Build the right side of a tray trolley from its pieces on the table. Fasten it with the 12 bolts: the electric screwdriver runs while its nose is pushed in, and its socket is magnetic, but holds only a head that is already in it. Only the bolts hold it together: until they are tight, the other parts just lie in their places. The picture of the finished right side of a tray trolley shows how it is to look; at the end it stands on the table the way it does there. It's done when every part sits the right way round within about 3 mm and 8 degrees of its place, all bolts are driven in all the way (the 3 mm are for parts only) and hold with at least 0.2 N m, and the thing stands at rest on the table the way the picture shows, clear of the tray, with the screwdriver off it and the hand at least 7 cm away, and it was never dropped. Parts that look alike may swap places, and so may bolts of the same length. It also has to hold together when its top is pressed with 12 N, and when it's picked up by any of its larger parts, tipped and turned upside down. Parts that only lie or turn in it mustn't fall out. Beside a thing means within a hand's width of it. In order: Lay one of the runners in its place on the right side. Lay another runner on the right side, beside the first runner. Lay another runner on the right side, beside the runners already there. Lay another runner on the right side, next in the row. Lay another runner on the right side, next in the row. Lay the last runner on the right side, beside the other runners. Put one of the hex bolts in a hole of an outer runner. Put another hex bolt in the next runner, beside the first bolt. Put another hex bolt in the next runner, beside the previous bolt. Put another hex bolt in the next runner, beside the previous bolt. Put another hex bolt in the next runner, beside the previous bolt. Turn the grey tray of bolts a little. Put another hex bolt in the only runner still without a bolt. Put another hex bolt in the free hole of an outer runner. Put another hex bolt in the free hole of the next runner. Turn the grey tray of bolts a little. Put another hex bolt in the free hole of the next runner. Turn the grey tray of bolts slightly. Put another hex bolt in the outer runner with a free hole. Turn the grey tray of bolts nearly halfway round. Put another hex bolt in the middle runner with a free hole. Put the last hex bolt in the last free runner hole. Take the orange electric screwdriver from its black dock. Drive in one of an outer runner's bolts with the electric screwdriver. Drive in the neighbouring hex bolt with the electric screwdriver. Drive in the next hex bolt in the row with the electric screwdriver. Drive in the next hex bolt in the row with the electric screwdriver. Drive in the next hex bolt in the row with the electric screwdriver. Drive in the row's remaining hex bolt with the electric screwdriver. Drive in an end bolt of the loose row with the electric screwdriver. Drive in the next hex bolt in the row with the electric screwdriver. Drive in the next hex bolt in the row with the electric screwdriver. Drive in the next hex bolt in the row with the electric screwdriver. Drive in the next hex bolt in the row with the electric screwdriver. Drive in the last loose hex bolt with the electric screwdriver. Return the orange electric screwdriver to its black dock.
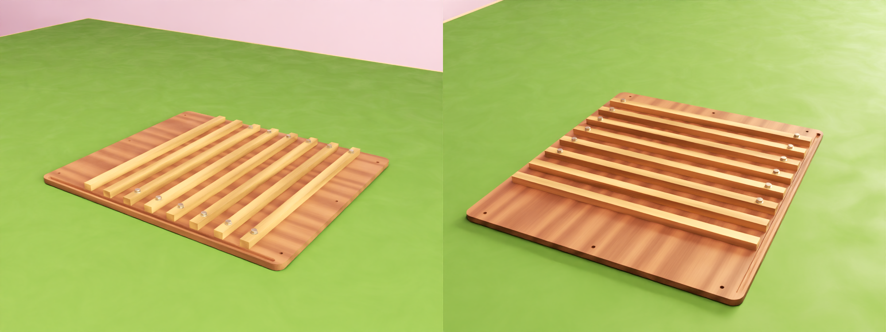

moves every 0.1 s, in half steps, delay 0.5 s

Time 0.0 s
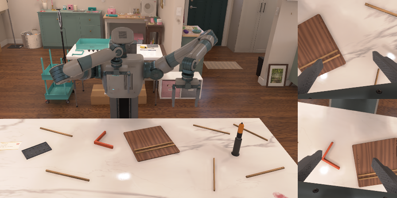C526 R452679625500600500600500505128e377637594 L555689602500600501600500505128e594603675

R498498502 L498498502
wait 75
L498498500
L500498498498498500500
L503500495494494501500
L508504492490490500500
L511506487488488501500
L514508482486486503500
L517508478482482504500
L520510473479478507500e517516521
L522510470477476507500
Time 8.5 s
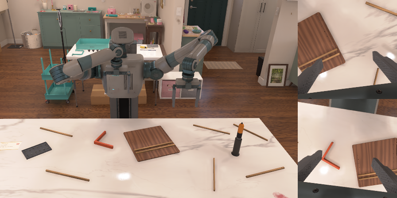C526 R452679624500600500600500505128e377637594 L556689601499600499600501507128e595604676

L523510468476476510500
L523510464472474511500
L524510460471472515500e527532531
L522510460469470517500
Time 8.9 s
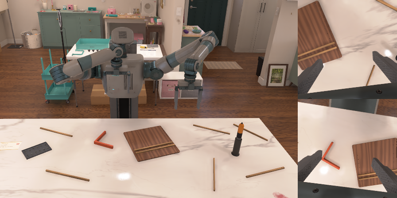C526 R452679625500600500600500505128e377637594 L559691597498599489598504517128e597606679

L515508460466470522500e528538535
L509506459465472524500
L503502458463472529500e530552534
L495498460465474535500e530556532
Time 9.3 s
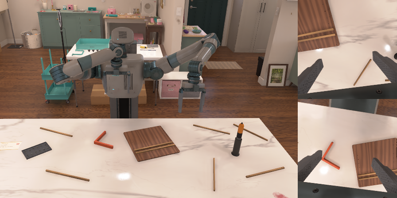C526 R452679625500600500600500505128e377637594 L564694591495596473594514531128e602610684

L485494460464478539500e530560532
L480482459462486533500
L486466456459498520500e522552516
L489450453456506504500e516540509
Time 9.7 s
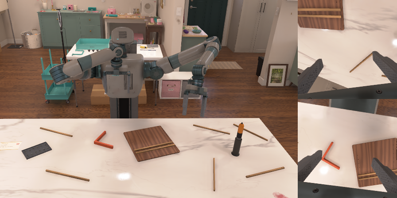C526 R452679625500600500600500505128e377637594 L567695583489587452584534543128e607617691

L487440454454512496500e513534505
L482434459453516492500e513536503
L476432468455518492500e513540503
L474426475453522490500e514544507
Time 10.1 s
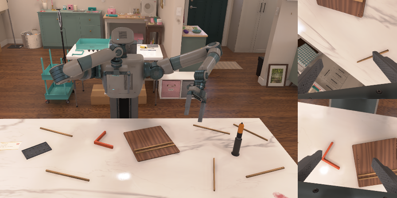C526 R452679625500600500600500505128e377637594 L565694575479570432568561541128e612628697

L474418483445528486500e515552511
L472414494442532480500
L464418506441534476500
L457424518441534474500
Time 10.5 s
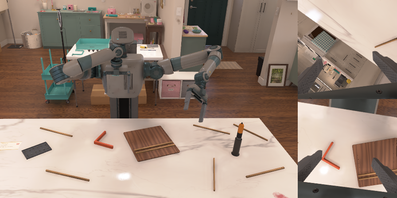C526 R452679625500600500600500505128e377637594 L563684566474549417572568517128e615635698

L447436528442536472500e513562503
L439450538443540468500e510560498
L433468548447542465500
L429486557450542462500e508562490
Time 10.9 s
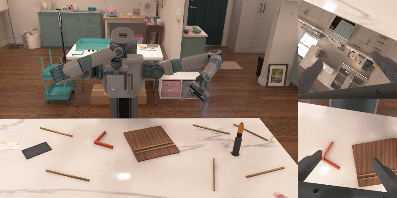C526 R452679625500600500600500505128e377637594 L558670563461523411578560482128e617642701

L426500564452542462500
L425518566454544459500e504562481
L427540568457544456500
L435552564457544454500e500560471
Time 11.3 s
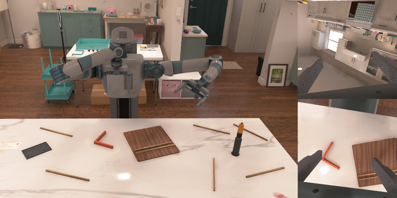C526 R452680625500600500600500505128e377637594 L548659568443501418578532446128e619653702

L444554560457542454500e499552467
L452558552457540454500e498548464
L457566547457538454500
L460570542457540454500e496542454
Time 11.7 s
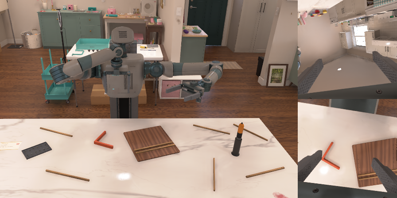C526 R452680625500600500600500505128e377637593 L535660579422496437563493423128e620662700

L466574539459540454500
L471578535458542452500e491524445
L478580530460544450500
L487582523465540453500e489512441
